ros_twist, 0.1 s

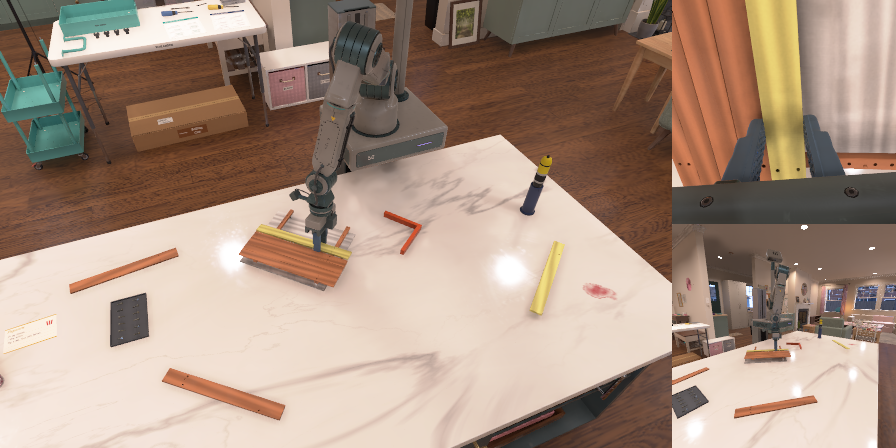R 354 -308 52, 11 -10 -99, -69 70 -15, 31. Base. Camera 1232 -590 1047, -66 25 -70, 37 93 -1

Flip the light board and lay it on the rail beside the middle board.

twist: {linear: {x: 0.001, y: 0.000, z: -0.006}, angular: {x: 0.00, y: 0.00, z: 0.00}}
gripper: {position: 0.027}
cmd_vel: {linear: {x: 0.000, y: 0.000}, angular: {z: 0.00}}
